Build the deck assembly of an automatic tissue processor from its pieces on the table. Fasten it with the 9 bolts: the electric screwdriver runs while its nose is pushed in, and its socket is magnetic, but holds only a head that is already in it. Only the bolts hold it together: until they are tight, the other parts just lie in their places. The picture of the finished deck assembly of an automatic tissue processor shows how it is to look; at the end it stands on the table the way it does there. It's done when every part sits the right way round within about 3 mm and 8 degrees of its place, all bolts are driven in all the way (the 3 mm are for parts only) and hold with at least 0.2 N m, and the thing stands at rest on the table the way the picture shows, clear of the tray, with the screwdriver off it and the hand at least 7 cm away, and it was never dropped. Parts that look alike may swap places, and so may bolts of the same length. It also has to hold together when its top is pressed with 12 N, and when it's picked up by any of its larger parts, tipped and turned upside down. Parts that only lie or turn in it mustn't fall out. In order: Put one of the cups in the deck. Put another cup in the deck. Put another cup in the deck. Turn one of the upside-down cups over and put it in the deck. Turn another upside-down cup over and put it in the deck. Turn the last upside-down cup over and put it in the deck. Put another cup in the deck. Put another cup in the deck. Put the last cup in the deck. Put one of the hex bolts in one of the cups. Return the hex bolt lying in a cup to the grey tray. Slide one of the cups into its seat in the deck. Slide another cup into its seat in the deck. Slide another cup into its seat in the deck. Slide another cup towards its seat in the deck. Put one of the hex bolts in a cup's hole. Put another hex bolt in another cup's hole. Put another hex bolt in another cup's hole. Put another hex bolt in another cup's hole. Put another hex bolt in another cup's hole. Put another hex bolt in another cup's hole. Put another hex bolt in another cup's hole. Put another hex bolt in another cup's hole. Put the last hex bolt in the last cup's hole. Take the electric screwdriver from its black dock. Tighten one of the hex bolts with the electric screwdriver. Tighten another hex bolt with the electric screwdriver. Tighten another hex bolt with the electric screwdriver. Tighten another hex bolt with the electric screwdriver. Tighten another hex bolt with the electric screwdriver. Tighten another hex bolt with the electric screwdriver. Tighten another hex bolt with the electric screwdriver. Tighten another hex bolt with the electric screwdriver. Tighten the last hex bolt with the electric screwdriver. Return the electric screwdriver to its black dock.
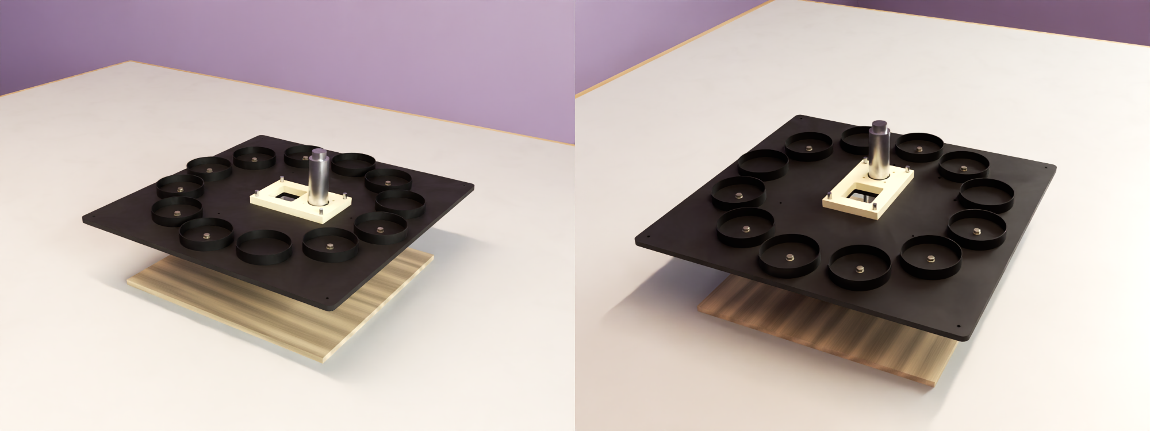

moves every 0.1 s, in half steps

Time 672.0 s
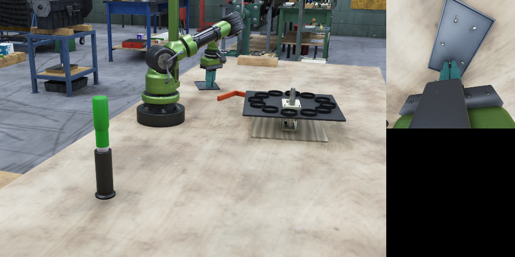C519 R521622748495600505576500565006e537544670

R508478491499504498500
R519474481497508497500
R535470467492512494500
R550468455489516493500
R559468444487522492500e502472463
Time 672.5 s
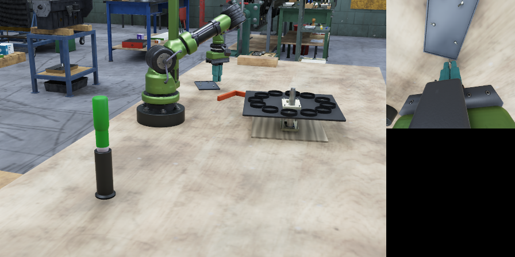C519 R530613739500600500583500555006e537537665

R565470436487524492500
R567472430485526493500
R566472427483526493500
R563472425483526493500
R561474424483524493500e497476467
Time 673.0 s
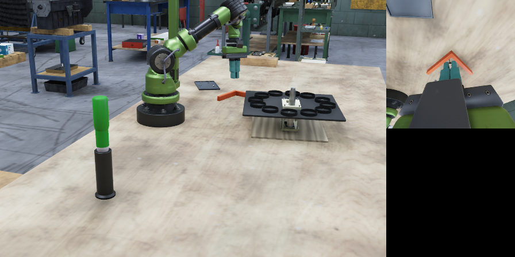C519 R546606721505599486593500536006e536529654

R561476424483524493500
R561478426482526496500
R563478425482526496500
R563480424482526498500e500492481
R560482422482526498500
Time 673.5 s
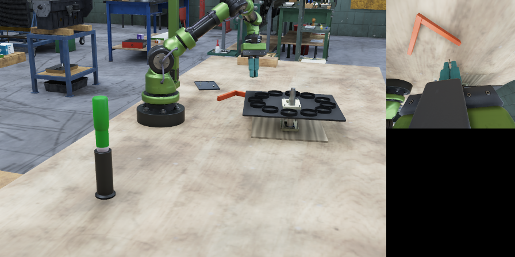C519 R565599698502595467600501509006e535524647

R559486419482524498500
R558486417483524500500
R556486417483526500500
R556488415481526500500
R555490413482526502500e513518495
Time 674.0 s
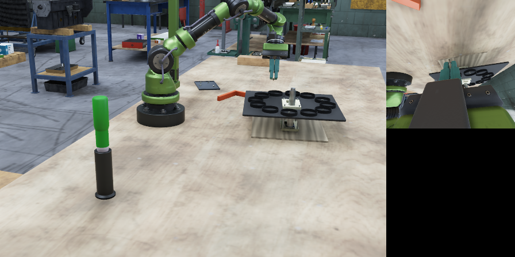C519 R581595675493588453599500484006e536524645

R553492414482526504500
R551492415482526504500
R549492414482526504500
R545496415483524506500
R539500423485522505500
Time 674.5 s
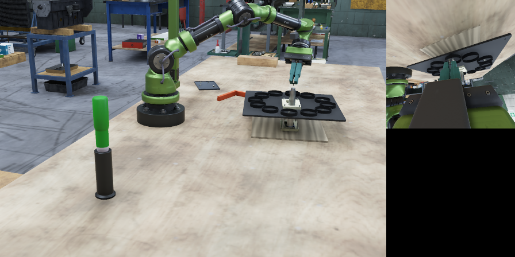C519 R594593651475579443592500460006e541532646

R531502436489518504500
R521506457492512503500
R512508475494506502500
R505508490
R501506497
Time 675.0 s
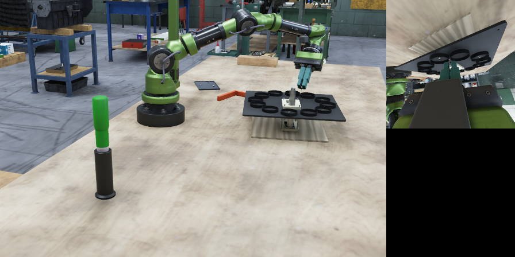C519 R598595642469575441588500453006e544540647

R500504500
hold
hold
R499500498
hold
R500500500
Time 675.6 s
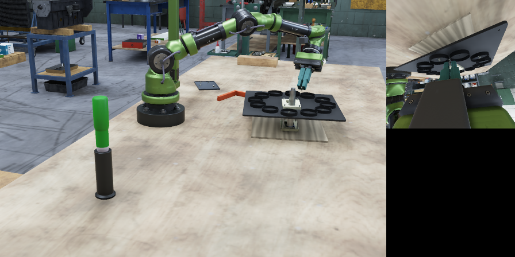C519 R598595642469575441588500453006e544540647

hold
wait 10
R499504498500502500500
R499508498
R497508497
R496508495
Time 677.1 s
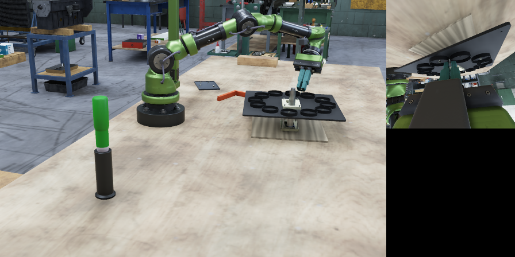C519 R597597642469575442588500452006e545540646

R498504494
R496502495
R496500493
R497500492
R498500494
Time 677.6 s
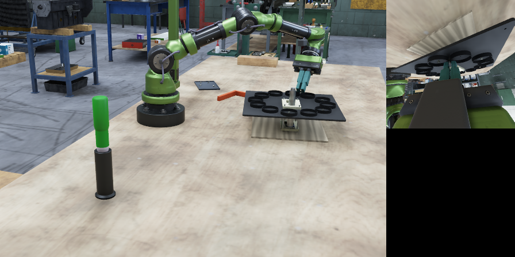C519 R597598640468575442588500452006e544539644

R499500496
R499500496
R499500496
R499500496
hold
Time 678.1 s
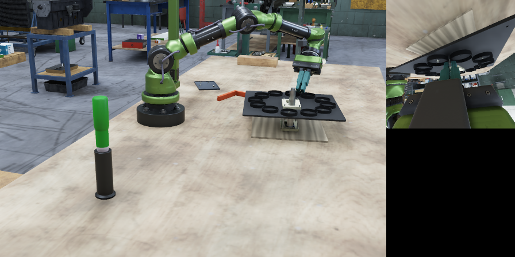C519 R596598639469575442588500452006e544538643

R499502498
hold
R500500500
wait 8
R500500500500500500514
R500500500500500500509
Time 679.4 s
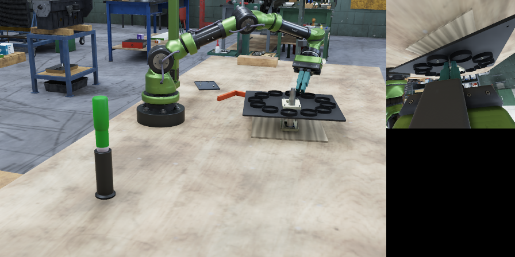C519 R596598639469575442588500452006e544538643

hold
hold
hold
hold
hold
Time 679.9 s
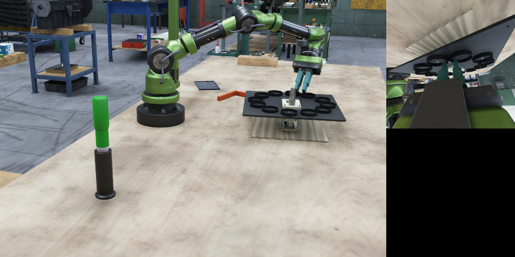C519 R596598639469575442588500452015e544538643

R500496500
R500494500
R500490500502496499500e499492490
R500488500506488498500
R500490500509478497500
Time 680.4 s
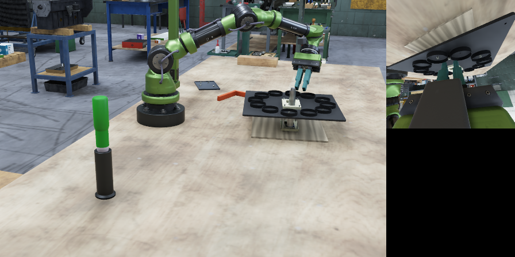C519 R596595639473577442591500458015e543535641

R500492500515466495506
R501496502521454493500
R502500506525446493500
R502500506527442497500e466458431
R501500504527440499500
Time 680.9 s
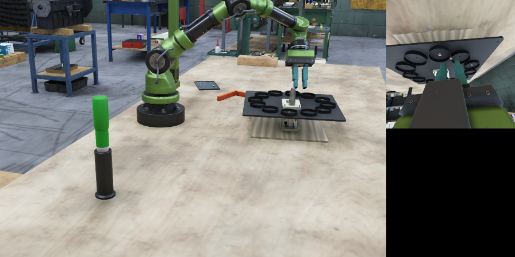C519 R597595640502589454600500505021e535522626

R503502503528440503500
R501502504528440507500
R501502504527438510500e479500438
R503504503526436514500
R503504501525436517500
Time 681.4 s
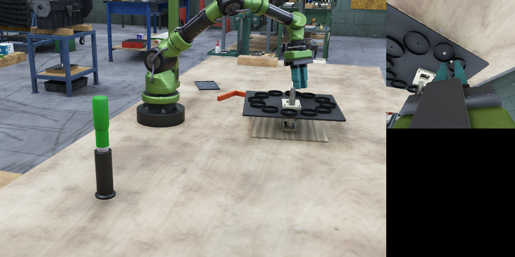C519 R597596641512597481583501556021e528520609

R503504501523438518500
R501506502517446519500
R501506502512456517500
R501504502508470510500
R500504500504484505500
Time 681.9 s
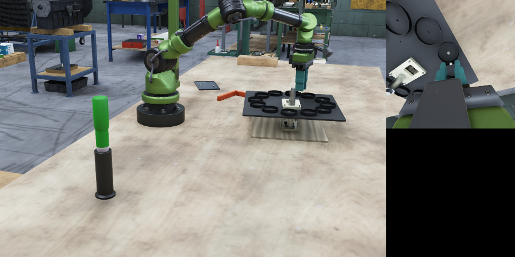C519 R598597641501600500548500587021e530525603

hold
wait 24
R500500500500500500494
R500504500
R499510503500500500492
R498512501e504510494
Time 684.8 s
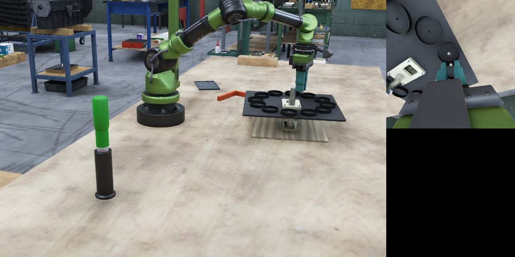C519 R597598641500600500548500588019e531526603

R500510500
R500506500
hold
R500502500
R500502500500500500487
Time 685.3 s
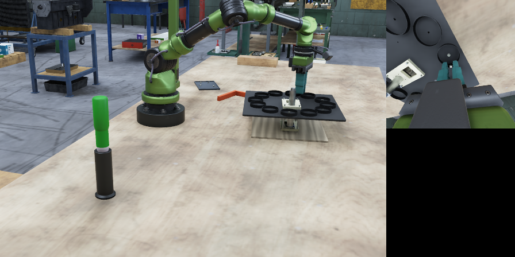C519 R597600641500600500548500588013e531527602

R500500500
hold
hold
hold
hold
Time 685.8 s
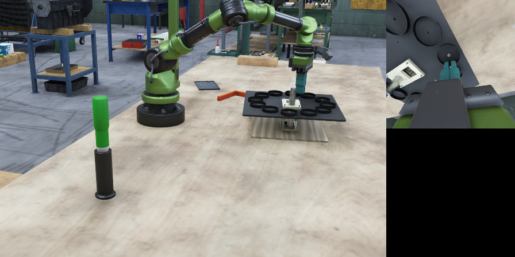C519 R597600641500600500548500588005e531527602

hold
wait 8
R500496500
R500492500
R502486499
R500478500
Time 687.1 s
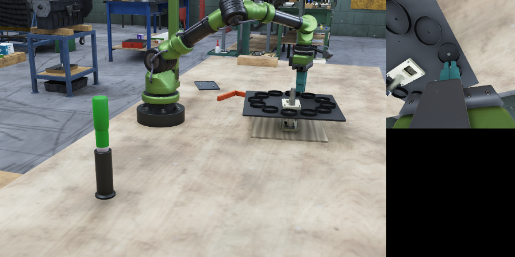C519 R597598641500600500548500588005e531526603

R496466501
R486462503500494500500
R472464503500488500500
R451480506500484500500
R433500508500478500500e461476473
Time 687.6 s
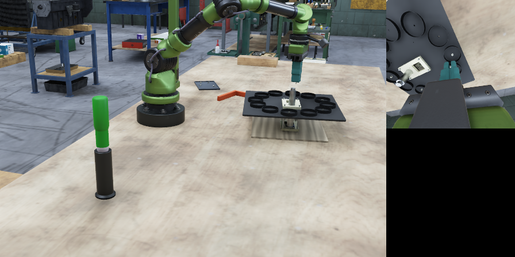C519 R593590642501600500542499591005e525520602

R427516510501476502500
R436526509501478502500
R454528507500482500500
R472526505500488500500
R486520503
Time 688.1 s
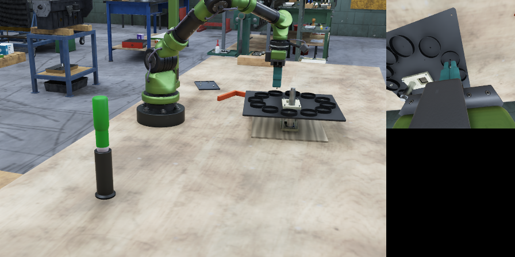C519 R577595644501600500524500597005e518517596

R496514501
R500508500
R500506500
hold
hold
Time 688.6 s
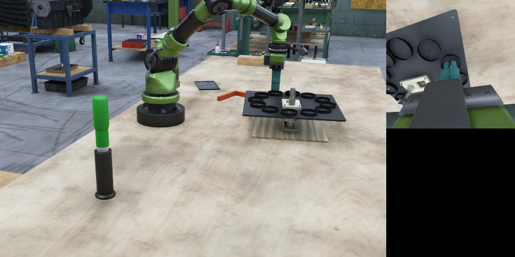C519 R576598644500600500523500597005e519518596

R502500499
hold
R500500500
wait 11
R500504500
R502506499
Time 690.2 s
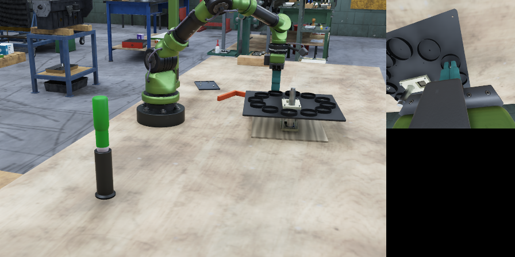C519 R576598644500600500523499597005e519518596

R502508499
R500506500
R500504500
hold
R499502498
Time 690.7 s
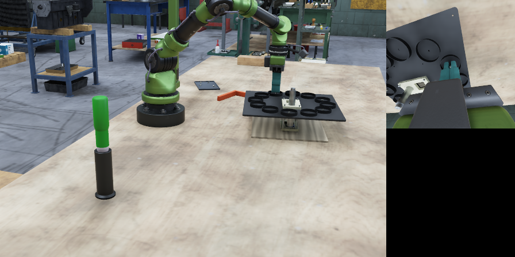C519 R576600644500600500523500597005e519519596

hold
R499500498
R502500499
R504500501
R503500503
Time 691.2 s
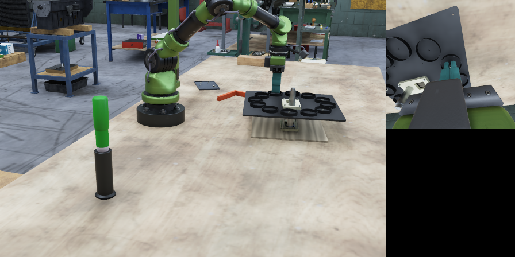C519 R576600644500600500523499597005e520519596

R499500503
R496502501
R496500499
R497502499
hold
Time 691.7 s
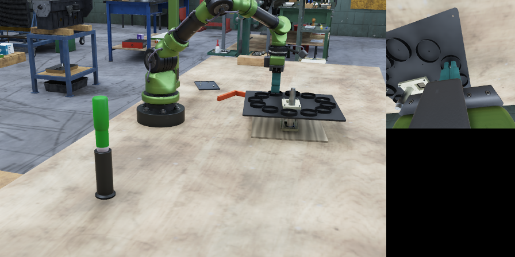C519 R576600644500600500523499597005e519519596

R502504499
R502506499
hold
R502508499
R500508500
hold
R499508498e504508492
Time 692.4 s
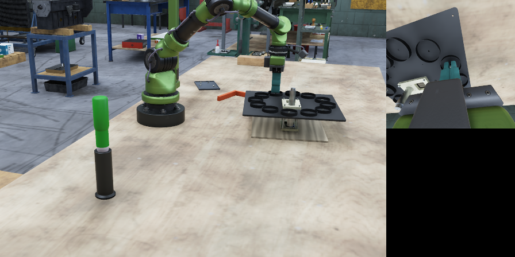C519 R576600644501600500523500597005e519519596

R501508497
hold
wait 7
R502502499
R500496500
R500492500
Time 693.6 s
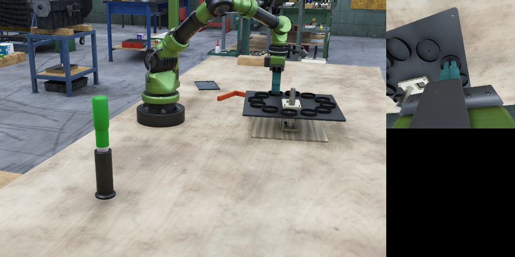C519 R576600644500600500523499597004e520519595

R500490500
hold
hold
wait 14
R500504500
R502506499
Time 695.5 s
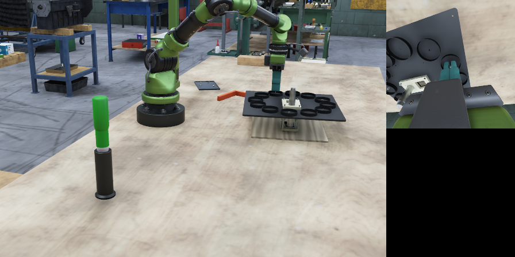C519 R576599644500600500523500597004e519519596

R500506500
R500506500
R500506500
R502504499
R501502497
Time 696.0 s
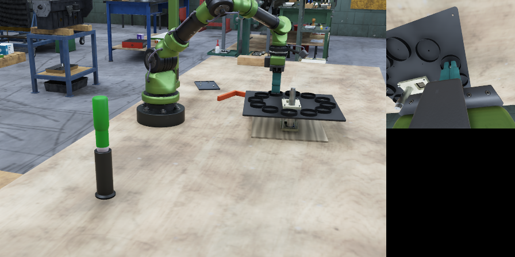C519 R576600644500600500523500597004e520519595

R501500497
R504500499
hold
R503500501
R501500502
R499500503
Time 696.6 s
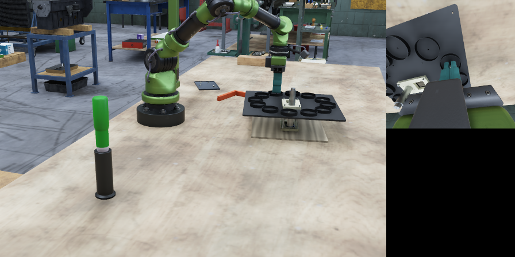C519 R577600644500600500523500597004e520519596

R496500501
R496500501
R496500501
R496502501
R496502501
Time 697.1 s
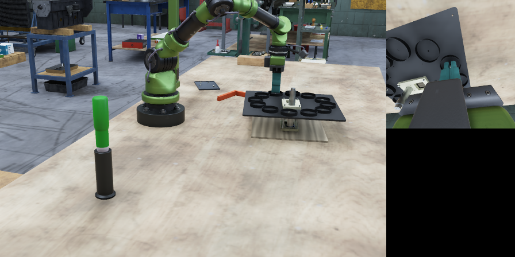C519 R576600645501600500523499597004e520519596

R494502500
hold
hold
R499502498
R501502497
R504502499
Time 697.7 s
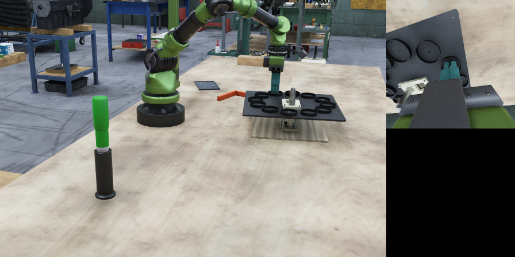C519 R576600644501600501523499597004e519519595

R504502499
R504500499
R502502499
R500504500
R500504500
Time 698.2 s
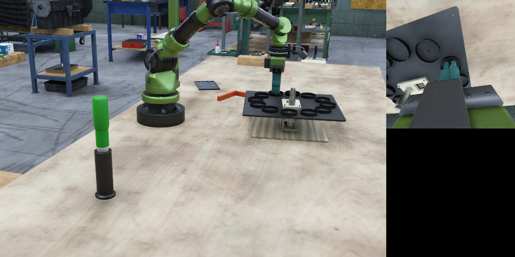C519 R576601644500600500523500597004e520519595

R501504502
hold
hold
hold
R497502499
hold
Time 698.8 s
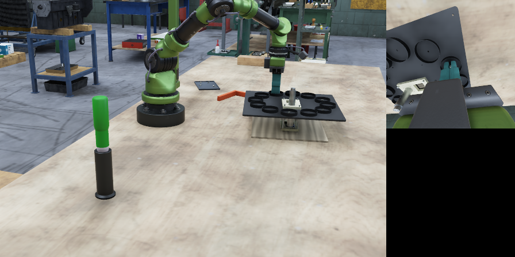C519 R576601644501600500523499597004e520519595

hold
hold
hold
hold
hold
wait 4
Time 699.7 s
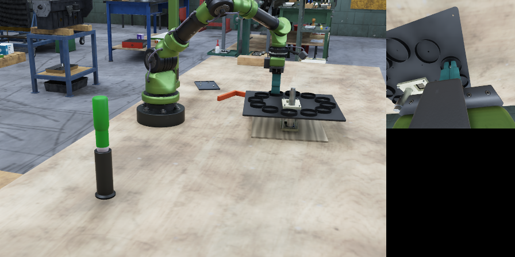C519 R576601644501600500523499597004e520519595

hold
hold
hold
hold
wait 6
R498500501
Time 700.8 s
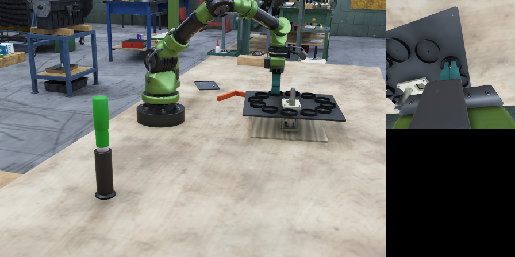C519 R576601644501600500523499597004e520519595

R496500499
hold
hold
hold
R499500498
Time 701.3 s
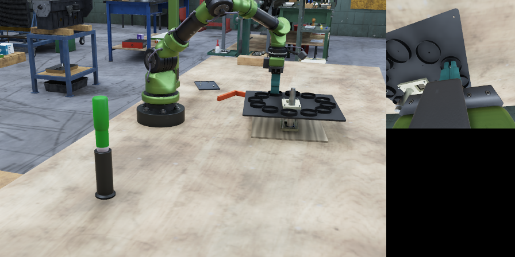C519 R575601644500600500523500597004e519519595

R502500499
hold
R501500502
R499500503
hold
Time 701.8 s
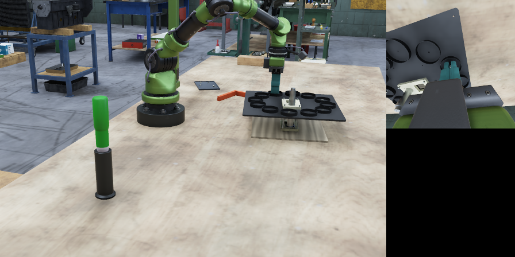C519 R576601644500600500523500597004e520519595

R500500500
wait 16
R502498499
hold
R502500499
R502502499
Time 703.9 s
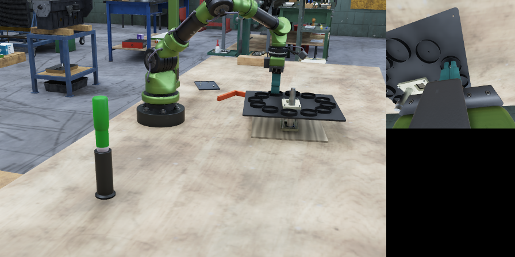C519 R576601644500600500523499597004e520519595

hold
R501502502
hold
R498500501
R497502499
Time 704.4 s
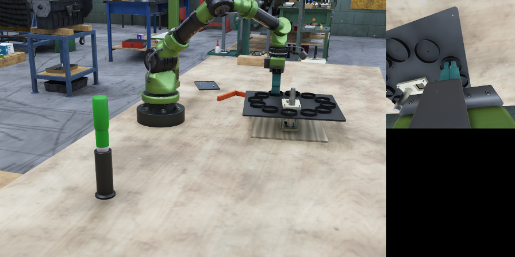C519 R576601644500600500523500597004e520519596

hold
R499502498
hold
hold
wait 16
R500502500500518500500
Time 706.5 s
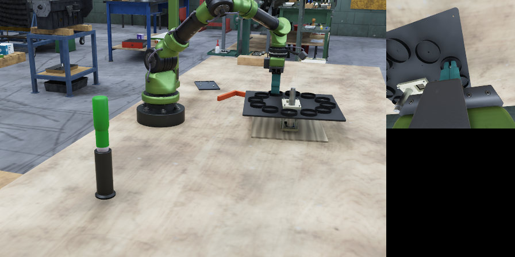C519 R576601644500600501523499597004e520519595

R500502500500540500500e501500502
R500502500498566501500
R501502502498590501500
R501502502500600500500e498488513
R500502500500602500500
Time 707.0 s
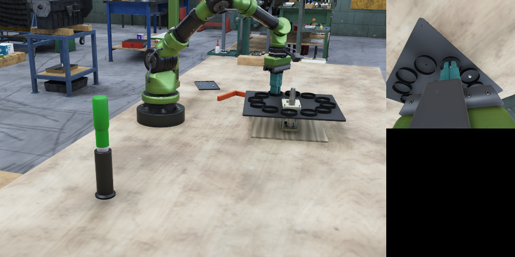C519 R576601644500600500579500562004e519517598

R500502500500602500500
R503502501500604500500e499490515
R503502501501604502500
R502502499500602500500
R502502499500602500500
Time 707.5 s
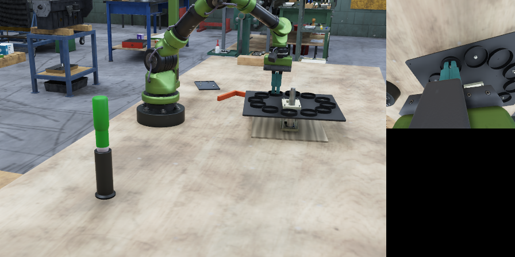C519 R576601645500600500595500469004e518513603

R502502499500602500500e498490518
R502502499500602500500
R500504500500602500500
R500502500500602500500
R500502500500602500500e498490518
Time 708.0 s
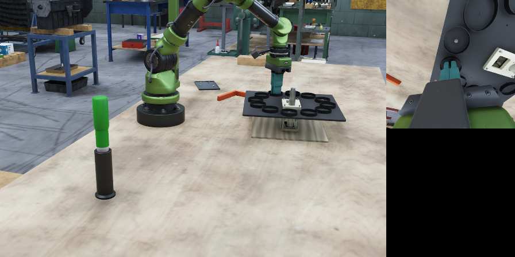C519 R576601644500600500527500404004e516510608

R500502500500602500500
R499502498501604502500
R499504498501604502500
R499504498500602500500
R499504498500602500500e496492518
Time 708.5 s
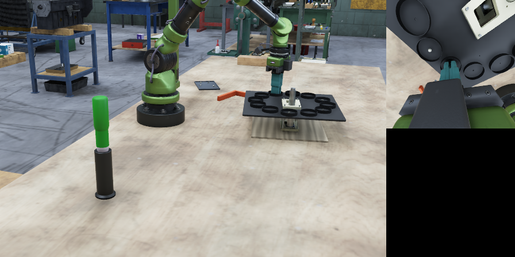C519 R576601644499600501435500424004e515506614

R499504498498602501500
R500504500498602501500
R500504500500602500500
R500502500500602500500e495494516
R500502500500602500500
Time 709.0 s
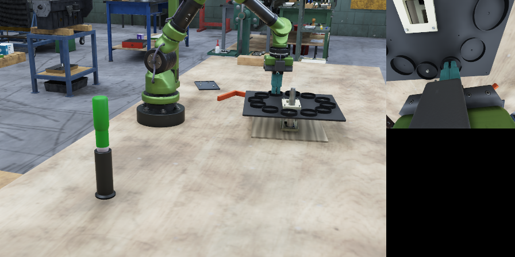C519 R576601644499600501401499512004e514504620

R500500500500586500500
R500498500499562498500
R500498500497536499500
hold
R500496500
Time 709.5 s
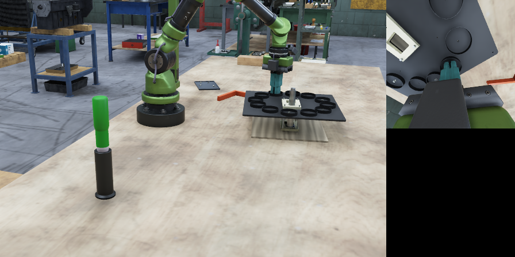C519 R576601644500600500419500558004e513503623

hold
hold
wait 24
R500498500500500500514
R500498500500500500509
hold
